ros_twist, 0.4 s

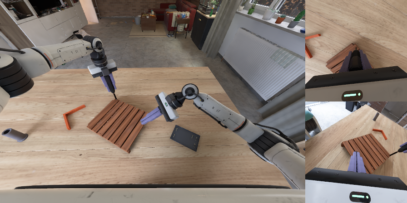R 397 43 128, -17 75 -64, 91 37 19, 2. L 622 257 143, -1 -1 -100, 57 -82 0, 29. Base. Head 0 50. Camera 146 -1 580, 64 0 -77, 0 -100 0

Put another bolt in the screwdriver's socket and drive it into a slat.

right_twist: {linear: {x: 0.104, y: 0.190, z: -0.012}, angular: {x: 0.65, y: 0.55, z: -0.64}}
right_gripper: {position: 0.000}
left_twist: {linear: {x: 0.000, y: 0.000, z: 0.000}, angular: {x: 0.00, y: 0.00, z: 0.00}}
left_gripper: {position: 0.000}
cmd_vel: {linear: {x: 0.000, y: 0.000}, angular: {z: 0.000}}
head: {pan: 0.00, tilt: 0.00}
